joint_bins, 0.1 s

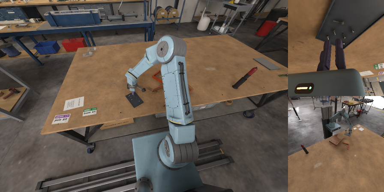R joints 5 44 32 109 -45 40 -31, 531 160 49, 3 6 -100, -93 36 0, 11. Torso joints 455. Base. Camera 13 170 675, 60 -12 -79, -20 -98 0

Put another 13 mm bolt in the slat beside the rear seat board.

128 128 128 128 128 128 128 39 128 128 128 128
